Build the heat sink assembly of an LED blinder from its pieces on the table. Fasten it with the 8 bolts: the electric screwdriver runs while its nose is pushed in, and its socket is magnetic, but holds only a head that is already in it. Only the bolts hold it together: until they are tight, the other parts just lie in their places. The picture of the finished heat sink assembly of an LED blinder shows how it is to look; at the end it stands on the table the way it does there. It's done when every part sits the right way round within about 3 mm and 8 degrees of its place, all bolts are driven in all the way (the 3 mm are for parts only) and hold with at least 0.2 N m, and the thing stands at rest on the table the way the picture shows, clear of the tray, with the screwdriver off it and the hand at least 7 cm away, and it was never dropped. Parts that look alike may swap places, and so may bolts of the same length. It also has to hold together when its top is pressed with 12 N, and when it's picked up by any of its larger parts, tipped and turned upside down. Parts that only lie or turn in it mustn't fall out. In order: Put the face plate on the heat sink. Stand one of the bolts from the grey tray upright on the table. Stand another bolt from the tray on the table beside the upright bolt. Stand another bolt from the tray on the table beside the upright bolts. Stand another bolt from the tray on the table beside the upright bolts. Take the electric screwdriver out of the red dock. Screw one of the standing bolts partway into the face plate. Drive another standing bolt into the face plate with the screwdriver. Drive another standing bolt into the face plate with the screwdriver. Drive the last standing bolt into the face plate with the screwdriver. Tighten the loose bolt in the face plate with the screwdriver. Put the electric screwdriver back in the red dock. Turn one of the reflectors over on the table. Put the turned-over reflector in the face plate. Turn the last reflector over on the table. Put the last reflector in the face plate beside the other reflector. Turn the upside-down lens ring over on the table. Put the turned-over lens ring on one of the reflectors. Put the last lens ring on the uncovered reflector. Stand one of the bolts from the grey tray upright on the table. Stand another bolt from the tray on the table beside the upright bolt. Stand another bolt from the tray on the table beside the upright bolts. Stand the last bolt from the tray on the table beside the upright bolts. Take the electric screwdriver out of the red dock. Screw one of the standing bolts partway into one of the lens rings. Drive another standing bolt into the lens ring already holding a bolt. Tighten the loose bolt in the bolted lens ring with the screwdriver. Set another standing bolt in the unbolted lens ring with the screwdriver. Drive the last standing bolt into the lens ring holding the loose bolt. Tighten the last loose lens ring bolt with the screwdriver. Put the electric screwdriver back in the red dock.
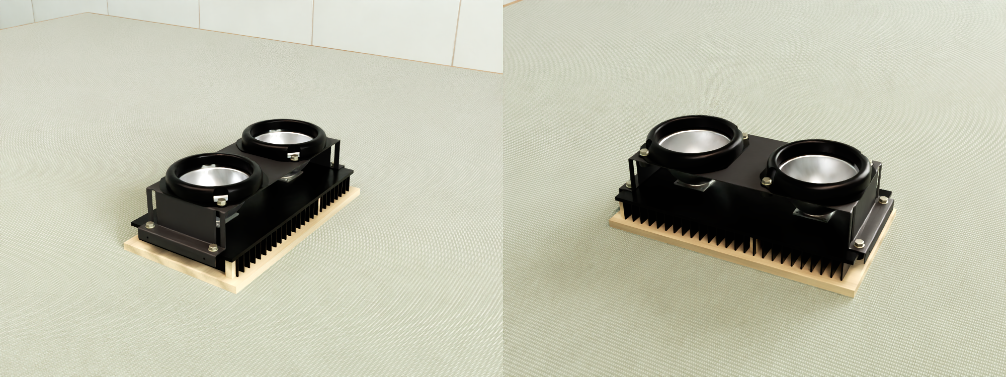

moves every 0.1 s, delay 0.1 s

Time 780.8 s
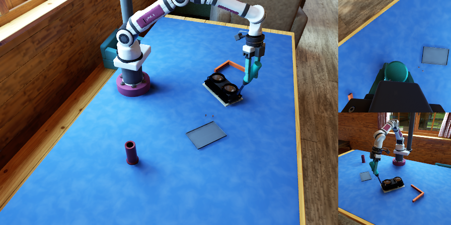C545 R586664455511596475411499455033

R451506480489520498500
R452505480489520498500
R455504481490519498500
R464503484492515499500
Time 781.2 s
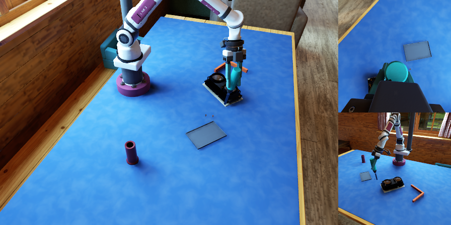C545 R566666446507590458402498481033

R473503488493512499500
R482505492495508499500
R489508496498505500500
R495508498
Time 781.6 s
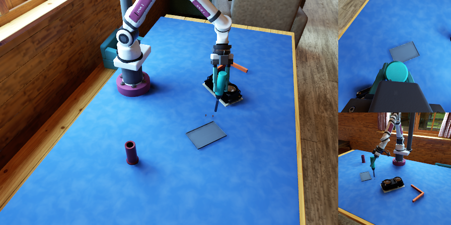C545 R556669441502586450400500496033

R498506499
R500503500499500500500
hold
hold
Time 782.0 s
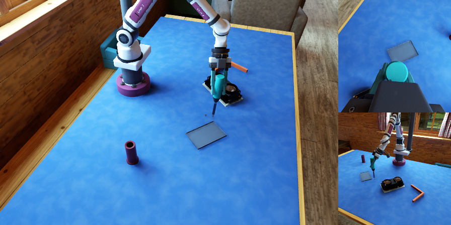C545 R555671441501586449400499497033

hold
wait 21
R500500501
R499503502
R499505502
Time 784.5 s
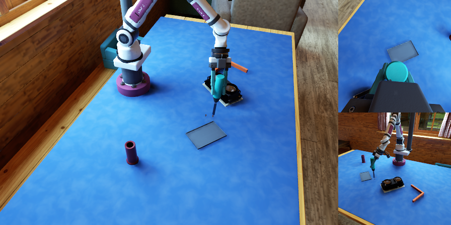C545 R555672441501586449400499497033

R500506502
R500505502
hold
hold
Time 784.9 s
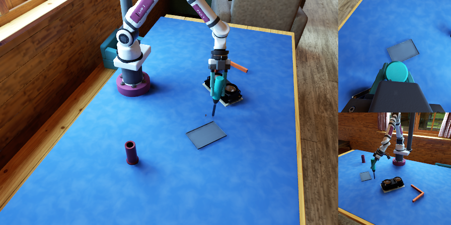C545 R555674442501586449400499497033

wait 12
R500500500
R500501500
hold
R500500501
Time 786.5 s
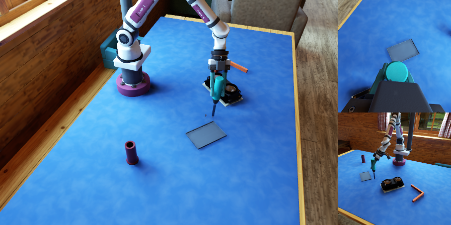C545 R555674442501586449400499497033

hold
hold
R501500500
hold
